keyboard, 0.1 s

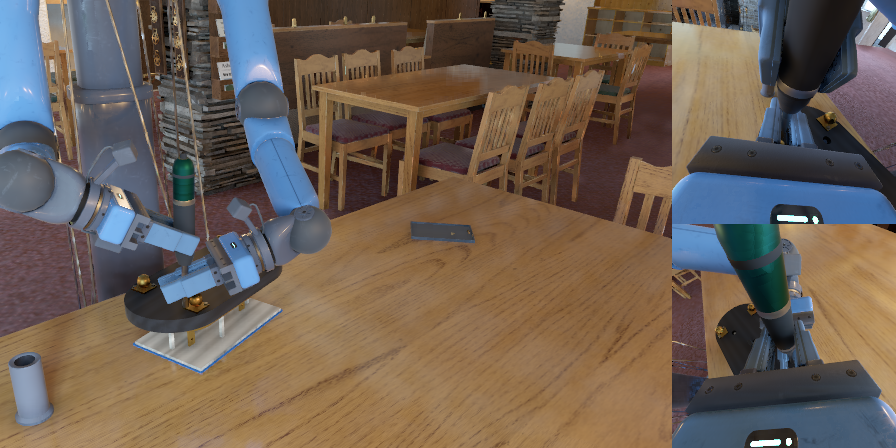R -205 357 794, 76 50 41, 46 3 -89, 30. L -228 434 786, -88 28 -38, -40 -3 91, 14. Base. Camera 573, 1 38 92, 100 -3 0

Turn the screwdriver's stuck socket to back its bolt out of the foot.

R> x30 L> x14
